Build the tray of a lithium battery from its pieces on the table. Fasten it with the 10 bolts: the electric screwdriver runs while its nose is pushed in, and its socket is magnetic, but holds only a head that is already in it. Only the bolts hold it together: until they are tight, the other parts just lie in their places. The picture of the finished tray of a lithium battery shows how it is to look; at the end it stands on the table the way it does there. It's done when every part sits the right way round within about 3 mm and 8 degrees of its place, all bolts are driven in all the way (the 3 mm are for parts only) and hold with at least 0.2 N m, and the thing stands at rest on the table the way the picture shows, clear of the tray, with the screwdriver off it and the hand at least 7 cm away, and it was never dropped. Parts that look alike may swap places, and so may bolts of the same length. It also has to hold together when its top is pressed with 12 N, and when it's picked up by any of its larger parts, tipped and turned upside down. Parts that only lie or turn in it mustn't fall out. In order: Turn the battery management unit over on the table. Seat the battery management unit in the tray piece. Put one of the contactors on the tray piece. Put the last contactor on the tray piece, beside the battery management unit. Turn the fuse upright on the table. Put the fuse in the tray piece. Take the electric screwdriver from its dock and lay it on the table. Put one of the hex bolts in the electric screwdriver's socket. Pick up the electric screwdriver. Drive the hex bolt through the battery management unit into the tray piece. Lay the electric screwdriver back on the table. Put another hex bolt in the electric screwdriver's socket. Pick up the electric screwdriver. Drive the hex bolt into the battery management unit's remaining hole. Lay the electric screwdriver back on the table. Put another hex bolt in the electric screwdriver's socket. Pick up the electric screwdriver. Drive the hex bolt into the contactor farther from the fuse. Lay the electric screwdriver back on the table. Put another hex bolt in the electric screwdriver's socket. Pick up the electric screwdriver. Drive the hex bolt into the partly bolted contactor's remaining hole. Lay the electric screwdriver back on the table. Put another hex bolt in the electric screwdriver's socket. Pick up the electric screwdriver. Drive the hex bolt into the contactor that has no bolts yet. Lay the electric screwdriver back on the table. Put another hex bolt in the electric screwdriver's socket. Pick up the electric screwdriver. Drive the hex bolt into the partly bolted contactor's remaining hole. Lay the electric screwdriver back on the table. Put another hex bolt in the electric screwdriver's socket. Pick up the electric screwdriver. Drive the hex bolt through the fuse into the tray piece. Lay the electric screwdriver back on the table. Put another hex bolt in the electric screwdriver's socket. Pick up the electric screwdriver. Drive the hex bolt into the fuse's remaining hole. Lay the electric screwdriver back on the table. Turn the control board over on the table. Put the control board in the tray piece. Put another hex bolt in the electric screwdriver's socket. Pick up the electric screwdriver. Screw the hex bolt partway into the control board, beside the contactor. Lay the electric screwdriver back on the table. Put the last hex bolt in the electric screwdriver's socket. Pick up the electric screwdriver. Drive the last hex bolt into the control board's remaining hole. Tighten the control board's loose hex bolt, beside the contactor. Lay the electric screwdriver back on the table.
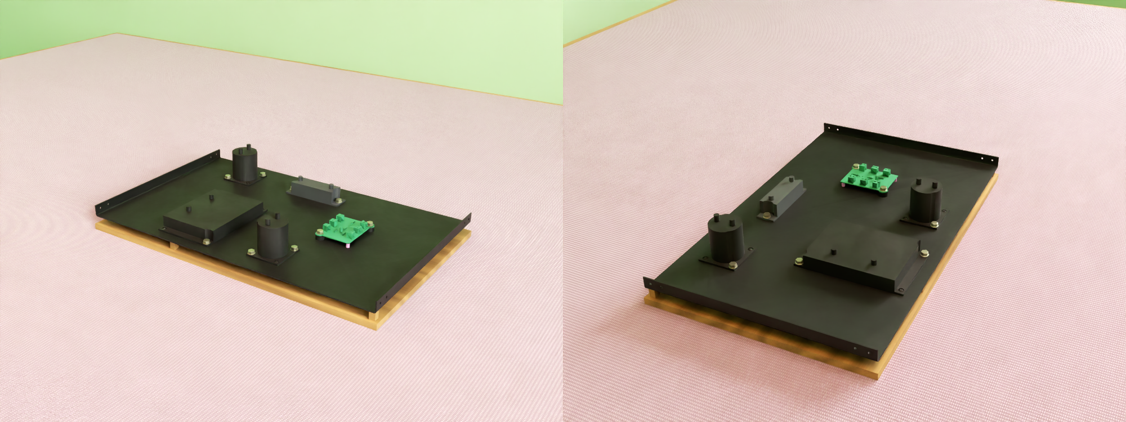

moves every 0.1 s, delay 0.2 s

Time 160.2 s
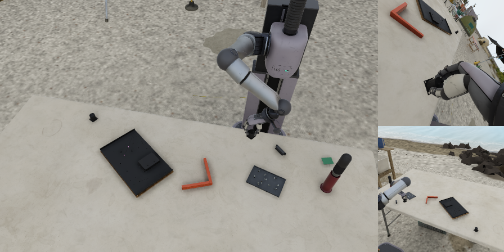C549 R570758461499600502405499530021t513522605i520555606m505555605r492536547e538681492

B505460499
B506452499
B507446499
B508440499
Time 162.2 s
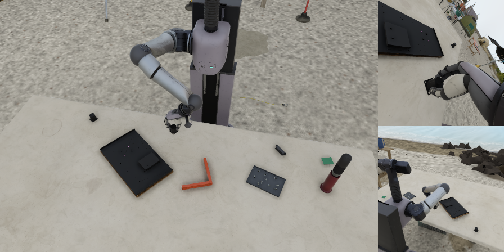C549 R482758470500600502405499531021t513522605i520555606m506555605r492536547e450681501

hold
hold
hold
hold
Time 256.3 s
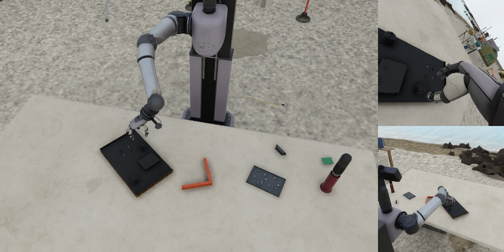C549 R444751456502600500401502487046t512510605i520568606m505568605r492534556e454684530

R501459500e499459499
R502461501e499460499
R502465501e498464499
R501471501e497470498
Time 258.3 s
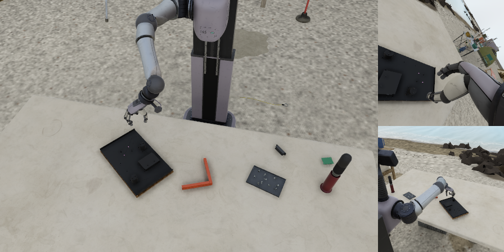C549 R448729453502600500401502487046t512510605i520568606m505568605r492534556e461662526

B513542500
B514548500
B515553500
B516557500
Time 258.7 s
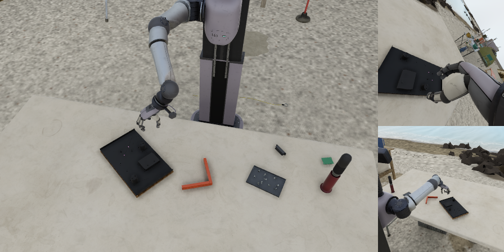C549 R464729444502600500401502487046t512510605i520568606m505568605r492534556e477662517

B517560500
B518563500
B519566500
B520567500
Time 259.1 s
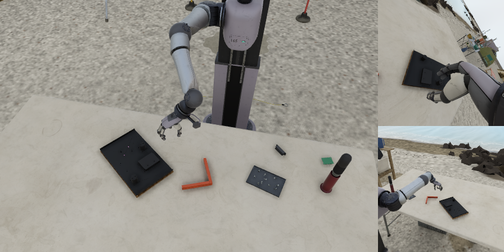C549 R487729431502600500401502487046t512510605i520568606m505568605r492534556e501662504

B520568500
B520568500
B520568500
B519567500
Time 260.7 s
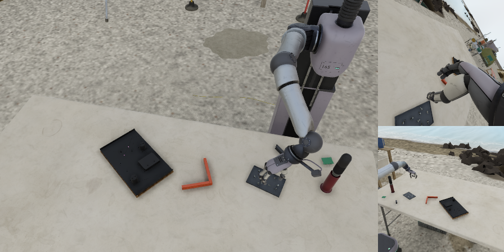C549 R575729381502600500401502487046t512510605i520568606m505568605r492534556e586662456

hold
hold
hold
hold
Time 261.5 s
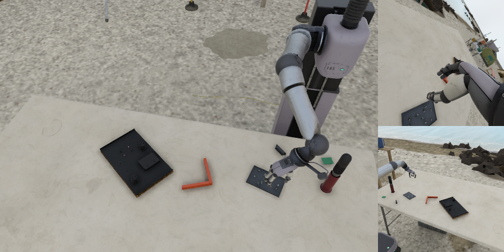C549 R577729380502600500401502487046t512510605i520568606m505568605r492534556e587662455

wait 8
Rt501499500i500503500m500498499
Rt500493501i498509501m499486493
Rt500486500i495515500m499475480
Rt500483498i495516498m500472467
Rt500486497i495512497m501482466
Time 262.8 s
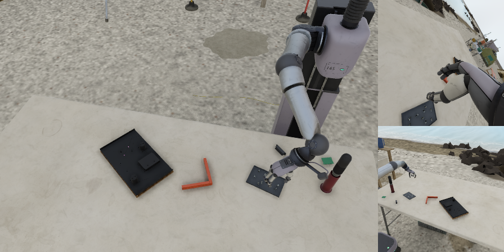C549 R577729380502600500401502487049t512506606i519574606m505560601r492534556e587662455

Rt500492498m501493477
Rm500499491
Rm500500496
hold
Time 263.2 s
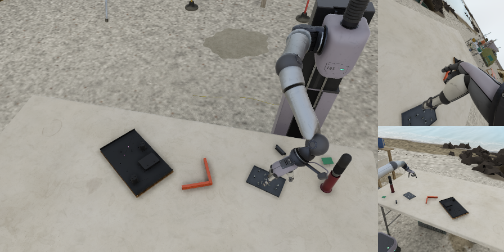C549 R577729380502600500401502487060t512490603i513589604m505537565r492534556e587662455

hold
R503502507500503500500t500512502i499488502
R509508523500511500500t500517502i499482502
R514514539500518500500t500515501i500484501
R519517549500522501500t500510500i500489500
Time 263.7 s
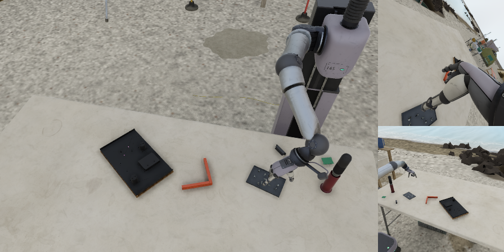C549 R577730381502600500401502489052t512495604i512583605m505537562r492534556e587662455

R521518553501524501500t500509500i500490500
R522518554501525501500t500505500i500495500
R522518553501525500500t500504500i500495500
R520518553501525500500t500503500
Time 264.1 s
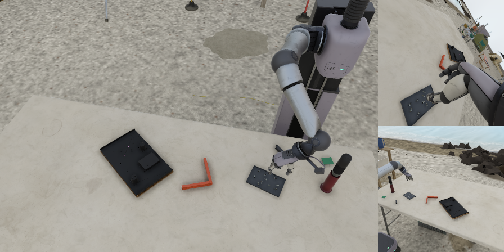C549 R584736397501600499401501515030t512510605i512567606m505537562r492534556e583659458

R519518553501525500500t500503500
R518518553501525500500t500501500i500497500
R518519552501525500500t501508498i501490498m500500499r500500499
R518519552502525500500t500502500i501500500m500500501r499500500
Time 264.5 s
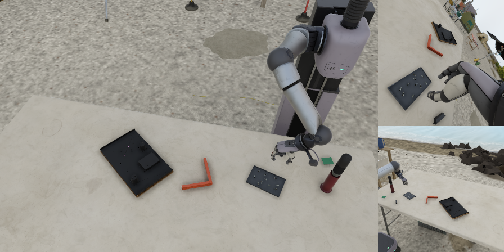C549 R590743415501600500410501543025t512513605i512564605m505537562r492534556e579660460

R518519552502525500500i500503500m500500501r499500500
R518518553501525500500m500500501r500500501
R519518553501525500500t500499500r501500500
R519518553501525500500
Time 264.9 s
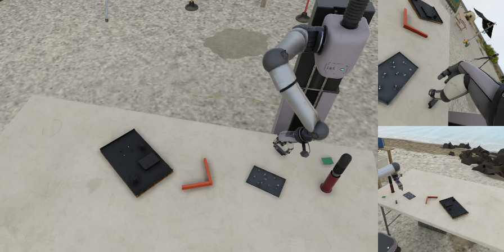C549 R597749432500600501426500567021t513516605i513562605m505537563r491534555e575662463

R517515547501521500500
R512509530501514500500
hold
hold
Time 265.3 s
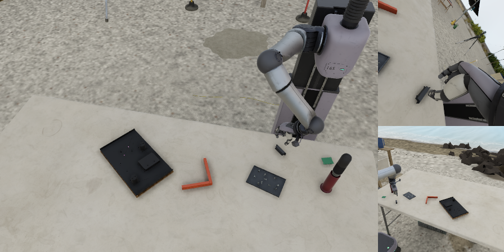C549 R602755449500600501447499585022t513515605i513564605m505537563r492534555e572665465

R501500501
hold
hold
hold
hold
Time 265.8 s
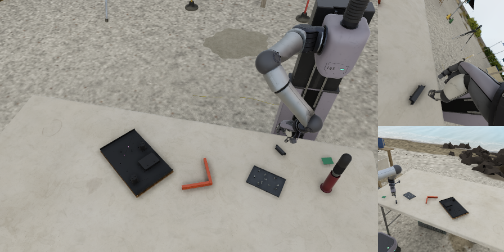C549 R603756451500600502450499587022t513515605i513564605m505537563r492534555e572666465

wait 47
R501500500501500498500t500496500i500504500
R501506498507500488500t500487500i500512500
R501514496514500476500t500483500i500516500
R500521494520500467500
R499524494522500463500
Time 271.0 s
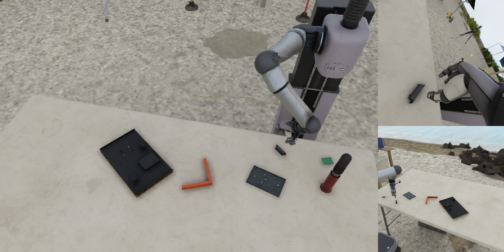C549 R604758450512599509450498586038t512505605i513574605m505537563r492534555e570668466

R499525493522500462500
R499524493520500464500
R500517495513500475500
R501508498506500487500
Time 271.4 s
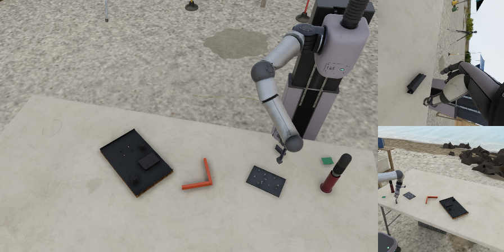C549 R604765448552578533449497586048t513498605i513580605m505537563r492534555e571682466

hold
R501499501500500499500
hold
hold
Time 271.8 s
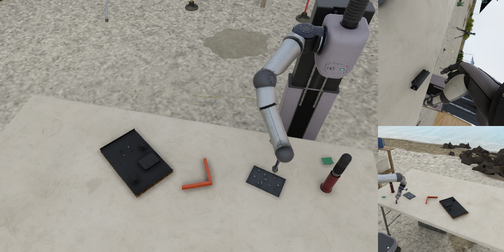C549 R604767448561570537449499586048t513498605i513580605m505537563r492534555e573687465

hold
hold
hold
hold
R501500500
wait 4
R501500501
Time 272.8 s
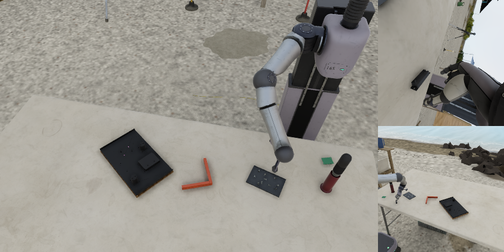C549 R604767448561570537449499586048t513498605i513580605m505537563r492534555e573687465

R501506501
R501515501500499500500
R501521502
R502523502500498500500
R501516502
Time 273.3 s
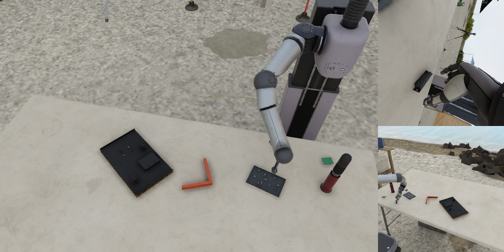C549 R604771448561570538449499586048t513498605i513580605m505537563r492534555e575690464

hold
R501502501
hold
hold
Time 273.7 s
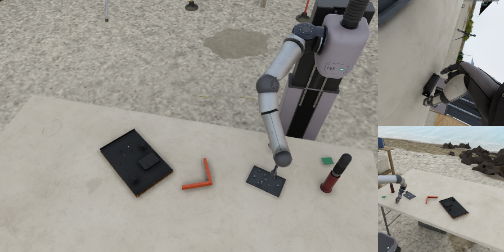C549 R604775449561569539447499585048t513498605i513580605m505537563r492534555e576693464

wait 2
R501500501
R502502501
R502504501
R502504501
R501504500
R501504500
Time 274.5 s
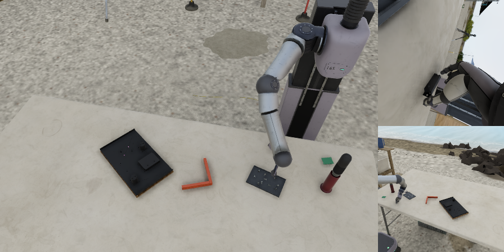C549 R604776449561570539447499585048t513498605i513580605m505537563r492534555e577693464

R501504500
hold
hold
hold
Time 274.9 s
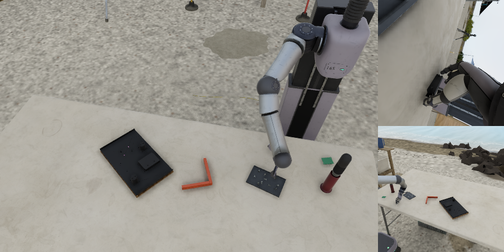C549 R604778449561570539448499585048t513498605i513580605m505537563r492534555e578694463

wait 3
Rt500505500i500495500
hold
Ri500495500
Rt500504500i500495500
Rt500504500i500494500
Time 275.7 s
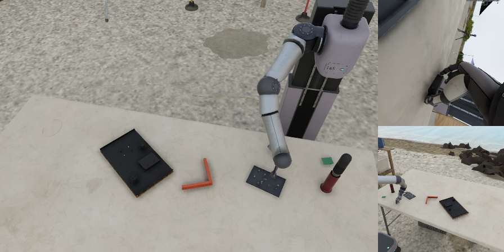C549 R604778449561570538447499585041t513502605i513575605m505537563r492534555e578694463

Ri500495500
Rt500503500i500495500
Rt500503500i500495500
Rt500503500i500495500
Rt500504500i500495500
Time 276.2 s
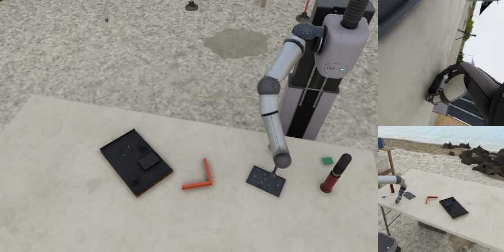C549 R604778449561570538447499585034t513506605i513569605m505537563r492534555e578694463

Rt500499500i500498500
Rt500505500i500494500m500500499
Rt501512499i501488498m500500497r500500498
Rt501517498i502484497
Rm500500497r500500497
Rm500500497
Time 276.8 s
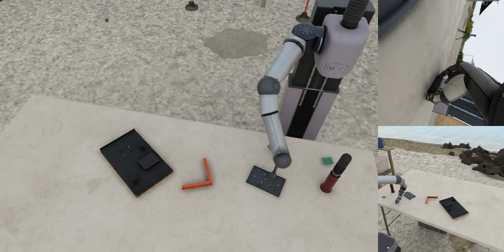C549 R604778449561570538447499585031t513507605i513565606m505537561r492534554e578694463

R501493501499500502500r500500498
R501485501498500503500m500500497r500500498
R501482501496500507500r500500498
R502483502493500511500m500500497r500500498
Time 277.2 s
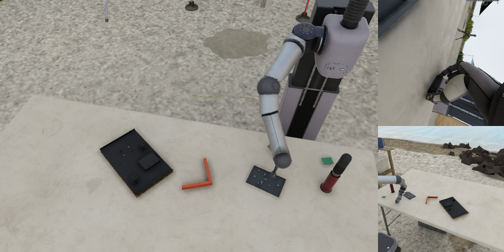C549 R604777449560570538448499585031t513508605i514565606m505537558r492534552e576693464

R503488502490500517500r500500498
R505492503486501523500m500500498r500500498
R505496503484501526500m500501498r500501498
R506498503483501528500e502481495
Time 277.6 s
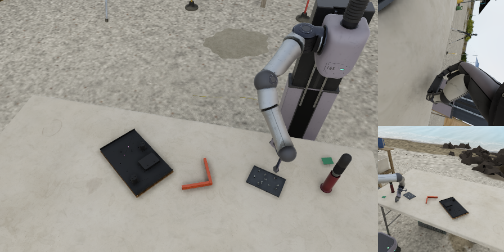C549 R604773449549582531448499585031t513508605i514565606m505537554r492534549e573684464

R506499503483500528500
R506500503482500529500r499501499
R505500503482500529500
R506501503482501529500
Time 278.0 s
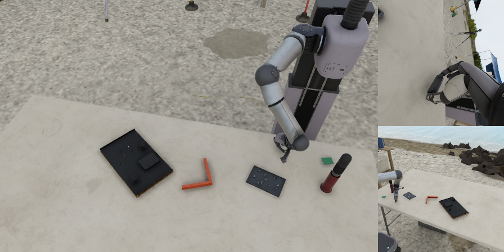C549 R605773450518597513449498586032t513508605i514565606m505538553r492535548e575678462

R506501503482501529500r500501500
R506501503482501529500
R505502503482500529500
R505502502483501529500
